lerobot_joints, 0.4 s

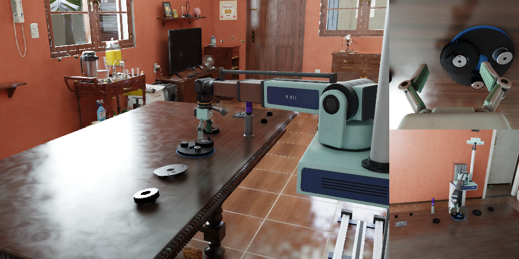R joints 29 86 114 141 0 -86 -33, 672 -350 55, 0 -1 -100, -6 100 -1, 96. Torso joints 605. Base. Camera -28 1194 578, 42 -86 -28, -90 -43 -2
{"j1.pos": 29.4, "j2.pos": 85.8, "j3.pos": 114.5, "j4.pos": 140.9, "j5.pos": 0.2, "j6.pos": -85.6, "j7.pos": -32.6, "grip.pos": 100, "t1.pos": 605.0, "forward.pos": 0.0, "left.pos": 0.0, "turn_left.pos": 0.0}

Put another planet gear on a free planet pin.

{"j1.pos": 34.1, "j2.pos": 87.3, "j3.pos": 150.9, "j4.pos": 176.7, "j5.pos": -0.2, "j6.pos": -87.3, "j7.pos": -36.7, "grip.pos": 100, "t1.pos": 605.0, "forward.pos": 0.0, "left.pos": 0.0, "turn_left.pos": 0.0}
